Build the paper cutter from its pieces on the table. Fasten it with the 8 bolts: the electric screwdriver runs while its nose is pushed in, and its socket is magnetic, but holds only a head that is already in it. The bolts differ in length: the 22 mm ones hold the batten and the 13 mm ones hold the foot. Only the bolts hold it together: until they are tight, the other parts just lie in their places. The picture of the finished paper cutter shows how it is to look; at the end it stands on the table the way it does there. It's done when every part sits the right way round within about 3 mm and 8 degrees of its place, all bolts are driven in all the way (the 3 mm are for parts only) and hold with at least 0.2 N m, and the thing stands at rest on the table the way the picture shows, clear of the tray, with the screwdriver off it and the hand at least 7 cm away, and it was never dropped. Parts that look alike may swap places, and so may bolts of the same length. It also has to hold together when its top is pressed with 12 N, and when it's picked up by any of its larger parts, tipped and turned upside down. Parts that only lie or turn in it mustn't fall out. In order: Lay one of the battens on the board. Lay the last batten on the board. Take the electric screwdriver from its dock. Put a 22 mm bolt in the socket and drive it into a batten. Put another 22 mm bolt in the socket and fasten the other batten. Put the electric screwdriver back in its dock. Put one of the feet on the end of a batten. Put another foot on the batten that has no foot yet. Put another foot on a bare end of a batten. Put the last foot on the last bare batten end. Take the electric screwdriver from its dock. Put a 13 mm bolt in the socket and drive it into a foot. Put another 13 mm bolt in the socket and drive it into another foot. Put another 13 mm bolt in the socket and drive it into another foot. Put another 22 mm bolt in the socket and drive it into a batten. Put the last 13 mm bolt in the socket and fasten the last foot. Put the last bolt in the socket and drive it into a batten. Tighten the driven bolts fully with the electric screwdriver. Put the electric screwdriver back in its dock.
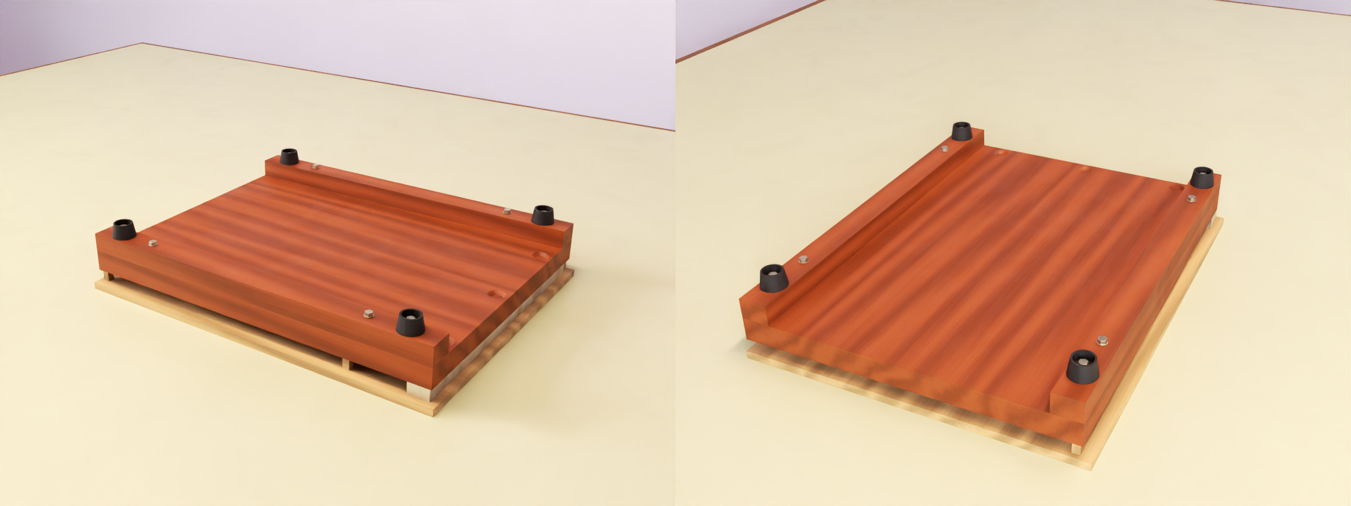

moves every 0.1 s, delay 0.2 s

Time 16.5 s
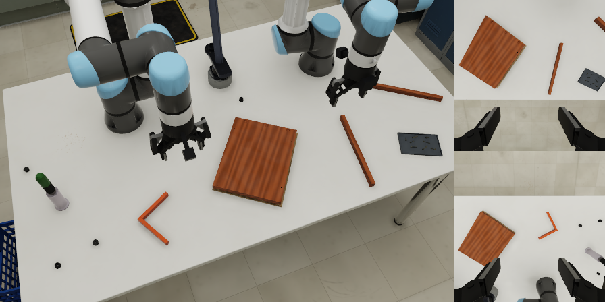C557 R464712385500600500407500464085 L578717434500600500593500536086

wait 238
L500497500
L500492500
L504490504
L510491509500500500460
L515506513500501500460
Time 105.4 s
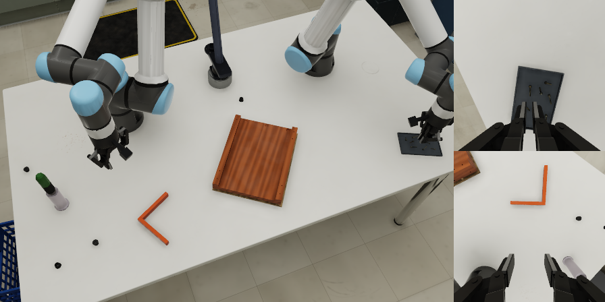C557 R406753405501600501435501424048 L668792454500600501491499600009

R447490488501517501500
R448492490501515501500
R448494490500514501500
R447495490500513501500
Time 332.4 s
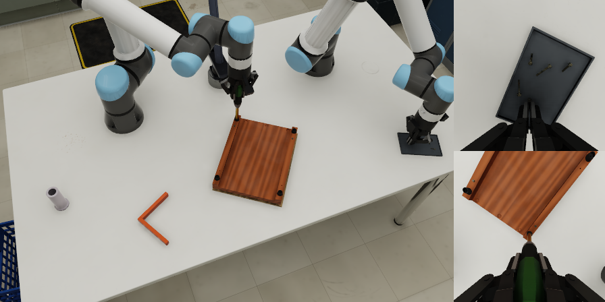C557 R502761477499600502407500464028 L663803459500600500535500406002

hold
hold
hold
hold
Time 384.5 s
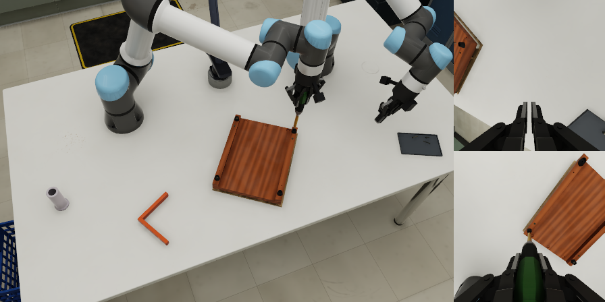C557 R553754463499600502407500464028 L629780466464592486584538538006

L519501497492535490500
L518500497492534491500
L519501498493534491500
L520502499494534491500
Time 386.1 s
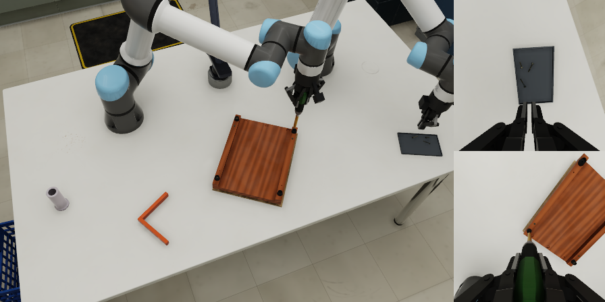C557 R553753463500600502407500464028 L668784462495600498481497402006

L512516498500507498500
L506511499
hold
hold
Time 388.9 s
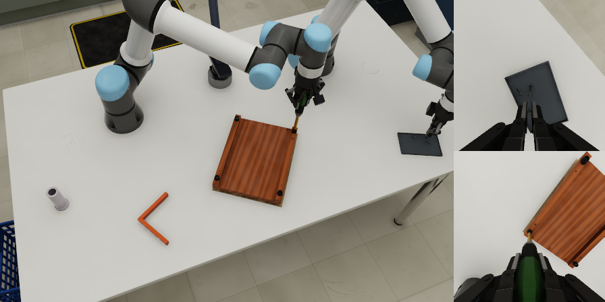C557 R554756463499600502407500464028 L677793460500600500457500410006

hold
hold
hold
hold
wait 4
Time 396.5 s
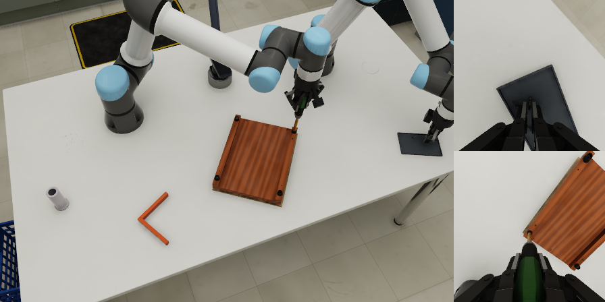C557 R554758463499600502407500464028 L678802460500600500453500412006

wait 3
L500501499
L499503499
L499504500
L500504500
hold
hold
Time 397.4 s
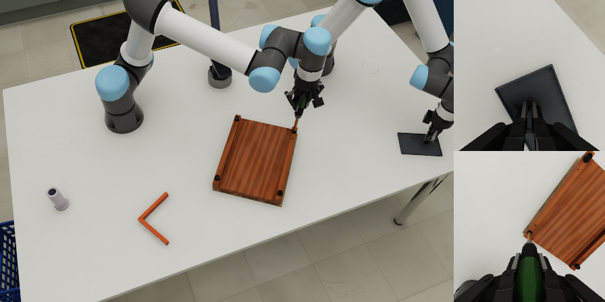C557 R554758463499600502407500464028 L678803459500600500453500412006

L500500500
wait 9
R500501500
R500503500
R500505500
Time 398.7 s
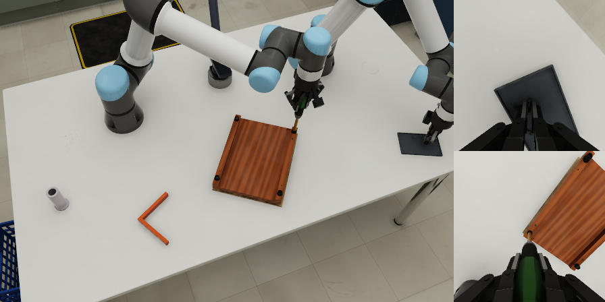C557 R554758463499600502407500464028 L678803459500600500453500412006

R500507500
hold
hold
hold
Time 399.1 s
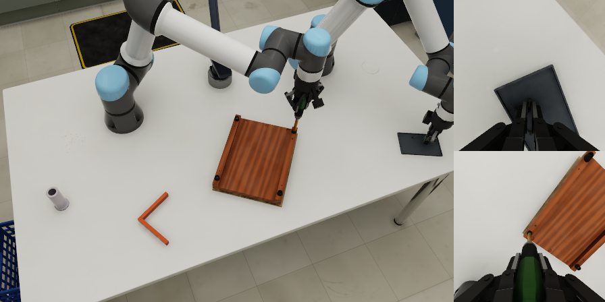C557 R554760463499600502407500464028 L678803459500600500453500412006

hold
hold
hold
hold
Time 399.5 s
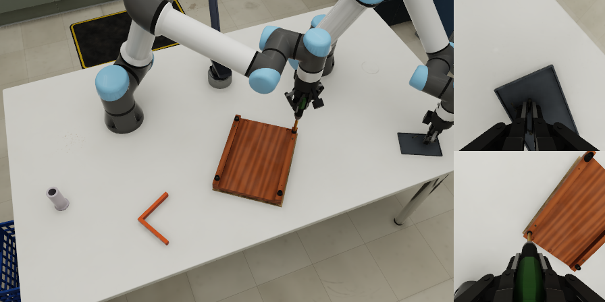C557 R554760463499600502407500464028 L678803459500600500453500412006

R500505500
L500500500500500500494
R500505500
hold
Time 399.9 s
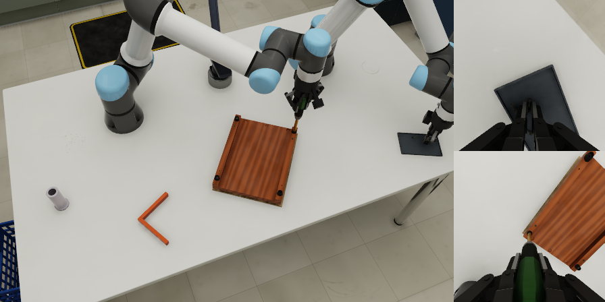C557 R554760463499600502407500464028 L678803459500600500453500412006

R500505500
R500505500
hold
R499505500
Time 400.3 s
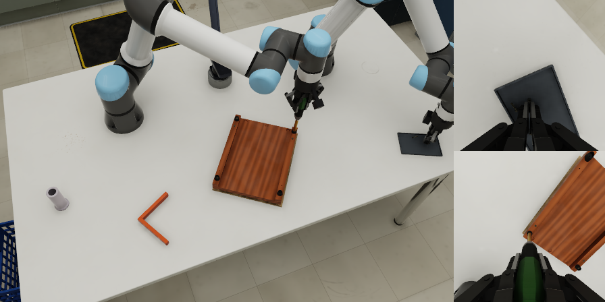C557 R554760463499600502407500464028 L678803459500600500453500412002

R499506500
hold
R500505500
hold
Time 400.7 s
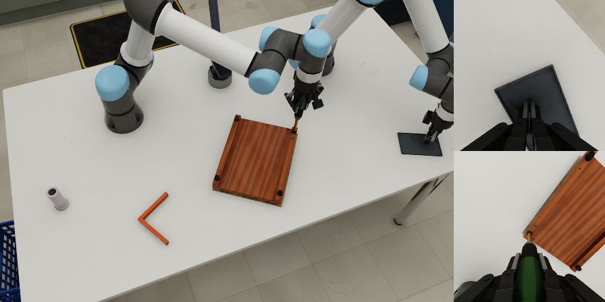C557 R554760463500600502407500464028 L678803459500600500453500412002

R500506500
hold
hold
hold
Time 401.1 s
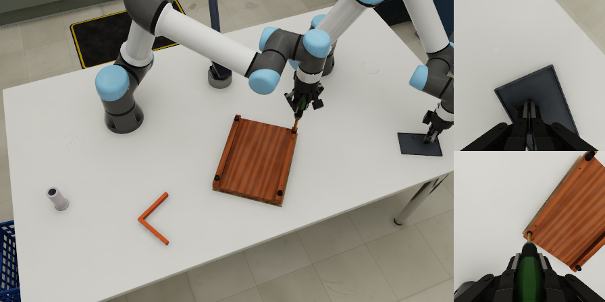C557 R554760463499600502407500464028 L678803459500600500453500412002

hold
hold
hold
hold
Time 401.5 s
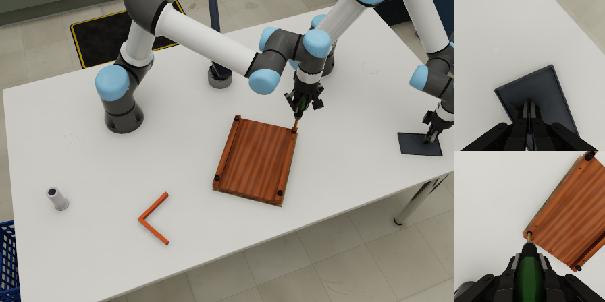C557 R554760463499600502407500464028 L678803459500600500453500412002

hold
hold
R500506500
hold
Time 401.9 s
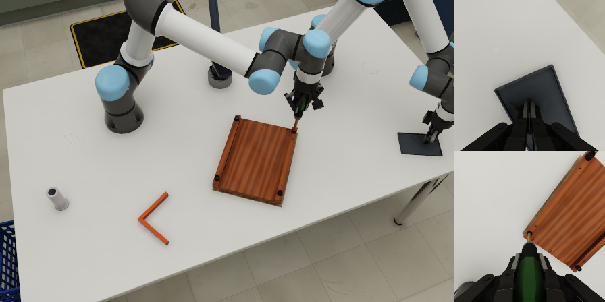C557 R554761463499600502407500464028 L678803459500600500453500412002

hold
hold
hold
hold
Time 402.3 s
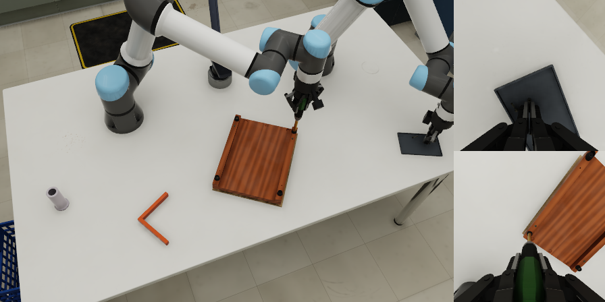C557 R554761463499600502407500464028 L678803459500600500453500412002

hold
hold
R500506500
hold
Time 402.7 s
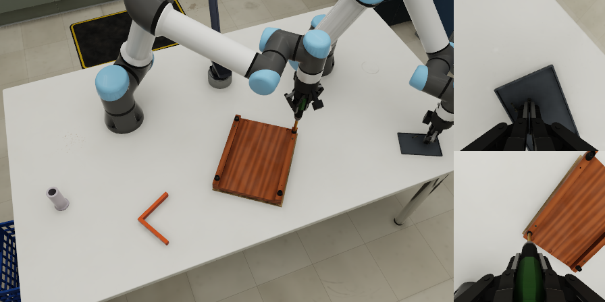C557 R554761463499600502407500464028 L678803459500600500453500412002

hold
hold
hold
hold
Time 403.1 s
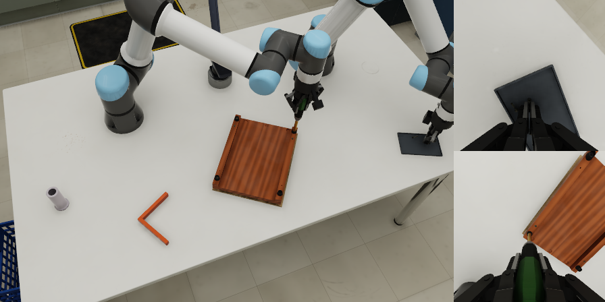C557 R554761463499600502407500464028 L678803459500600500453500412002

R500506500
hold
hold
hold
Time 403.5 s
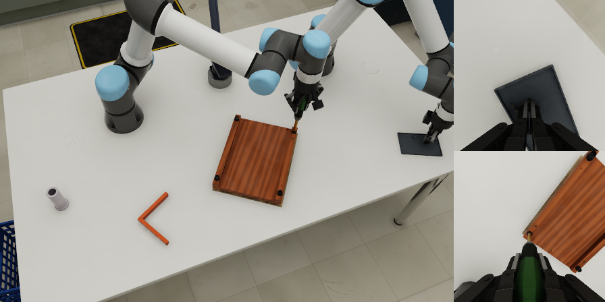C557 R554761463499600502407500463028 L678803459500600500453500412002

hold
hold
hold
hold
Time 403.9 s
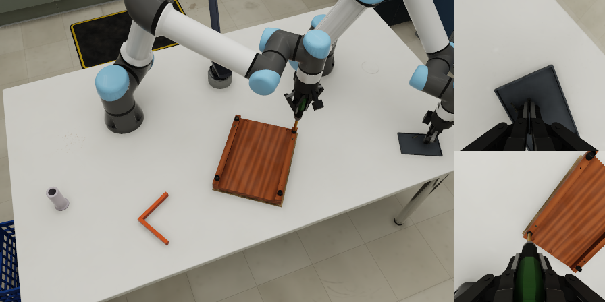C557 R554761463499600502407500464028 L678803459500600500453500412002

hold
hold
hold
hold
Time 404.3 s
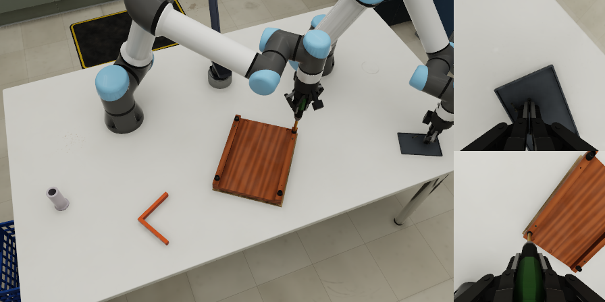C557 R554761463499600502407500464028 L678803459500600500453500412002

hold
hold
hold
hold
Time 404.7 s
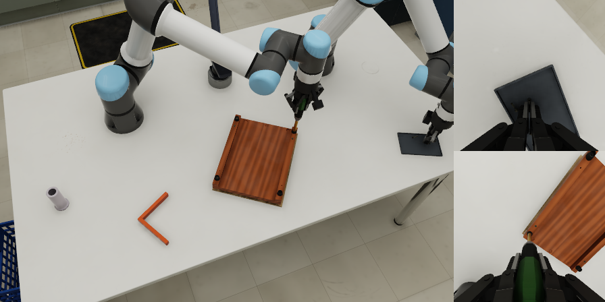C557 R554761463499600502407500464028 L678803459500600500453500412002

hold
hold
hold
hold
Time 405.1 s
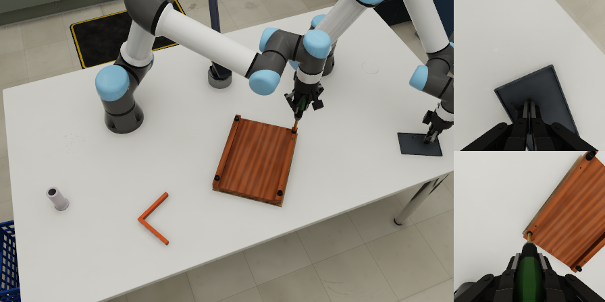C557 R554761463499600502407500464028 L678803459500600500453500412002

hold
hold
hold
hold
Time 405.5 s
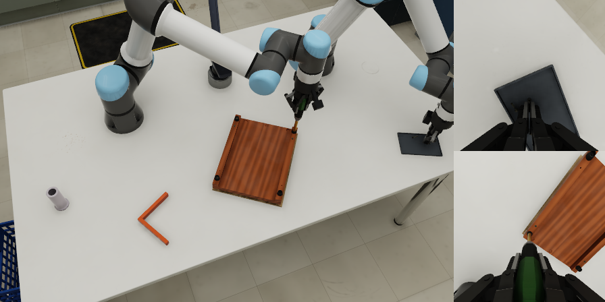C557 R554761463499600502407500464028 L678803459500600500453500412002

hold
hold
hold
hold
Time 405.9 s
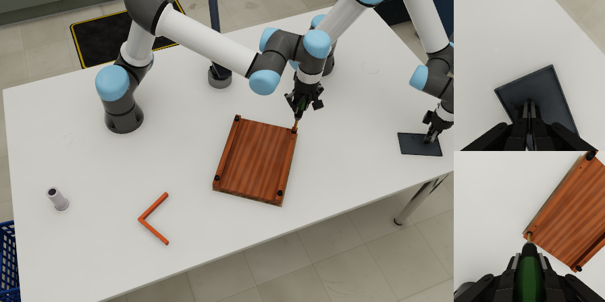C557 R554761463499600502407500464028 L678803459500600500453500412002

hold
hold
hold
hold
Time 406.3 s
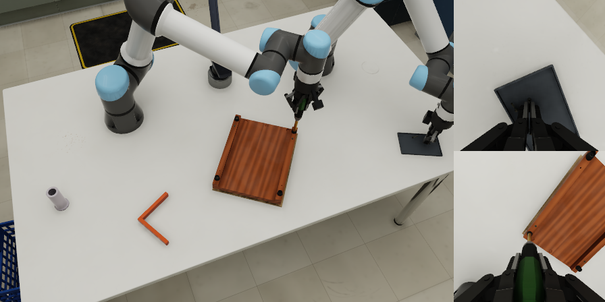C557 R554761463499600502407500464028 L678803459500600500453500412002

hold
hold
hold
hold
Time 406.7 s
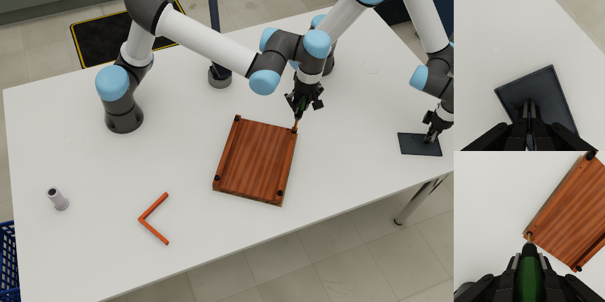C557 R554761463499600502407500464028 L678803459500600500453500412002

hold
hold
hold
hold
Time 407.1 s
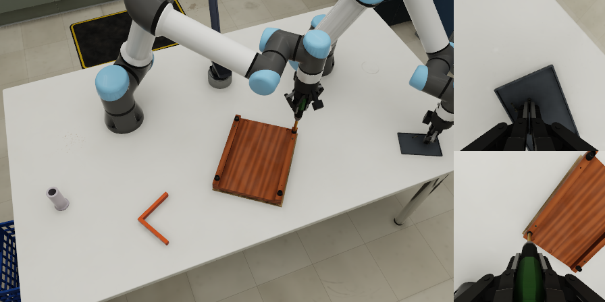C557 R554761463499600502407500464028 L678803459500600500453500412002

hold
R499504500 L500496500
R499501500 L500490500
R499495500 L497482501499495501500
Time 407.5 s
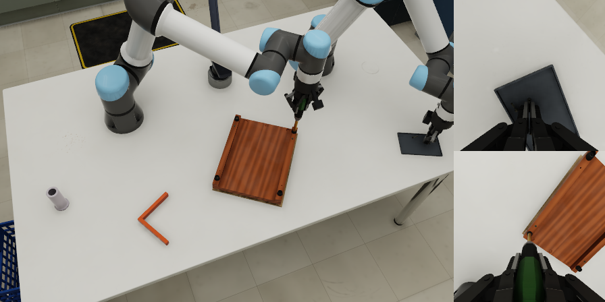C557 R554761463499600502407500464028 L678803459500600500453500412002

R499488500 L494476502499488502500
R496477498502503496500 L487476503500480504500
R494467496504506491500 L479480503500472506500
R494472492507509484500 L474485503500468506500
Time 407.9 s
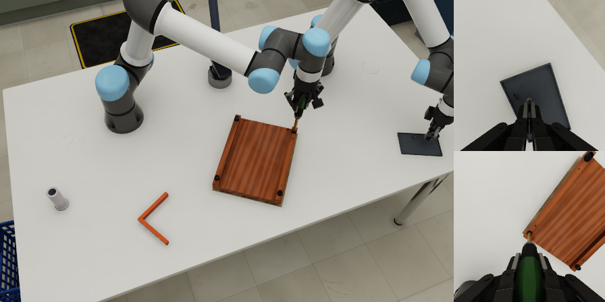C557 R554759463500600502407501464028 L677796460499600499461498408002

R495482489510513478500 L472488503500466507500
R497495487514515475500 L472492503501465508500
R500504486516515475500 L473495504502464508500
R504514488517514476500 L476497504503465508500
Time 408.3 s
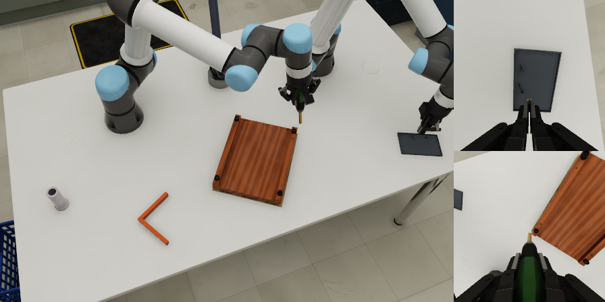C557 R551748460523597511405524479028 L666789461491600496507497400002

R508518491517513477500 L477497504504465508500
R514518496513509483500 L477498504505465509500
R519515500508505489500 L477498503505465509500
R517510501504502495500 L478498503506465509500
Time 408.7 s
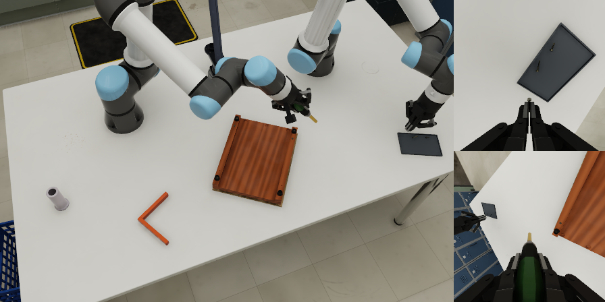C557 R553752455558578524419558509028 L655787463483598493558504418002

R511507501 L479498503507465510500
R506504501 L479499502507465510500
R502502501 L480500502508466510500
L480500503509466510500
